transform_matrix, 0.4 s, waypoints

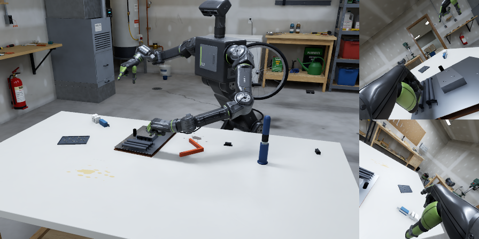R 520 -239 1017, 33 9 -94, 91 24 34, 72, tips 15 -12 123, 15 106 123, 6 43 75, -10 40 66, -21 39 59. L 591 193 843, 29 -52 -80, -53 61 -59, 0, tips 21 -44 80, 17 -48 124, 6 -43 75, -10 -40 66, -23 -39 60. Base. Camera 1254 1468 1476, -51 -78 -36, -84 54 0
right matrix: -0.259 0.908 0.329 0.520 0.966 0.242 0.092 -0.239 0.003 0.342 -0.940 1.017; gripper: 0.072; thumb: 0.015 -0.012 0.123; index: 0.015 0.106 0.123; middle: 0.006 0.043 0.075; ring: -0.010 0.040 0.066; little: -0.021 0.039 0.059
left matrix: -0.796 -0.531 0.292 0.591 -0.598 0.610 -0.520 0.193 0.097 -0.588 -0.803 0.843; gripper: 0.000; thumb: 0.021 -0.044 0.080; index: 0.017 -0.048 0.124; middle: 0.006 -0.043 0.075; ring: -0.010 -0.040 0.066; little: -0.023 -0.039 0.060
base: 0.000 0.000 0.000

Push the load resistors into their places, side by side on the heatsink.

right matrix: -0.259 0.908 0.330 0.520 0.966 0.242 0.091 -0.239 0.003 0.342 -0.940 1.018; middle: 0.006 0.043 0.074
left matrix: -0.796 -0.510 0.326 0.589 -0.595 0.559 -0.578 0.202 0.113 -0.654 -0.748 0.834; thumb: 0.021 -0.045 0.080; index: 0.017 -0.048 0.125
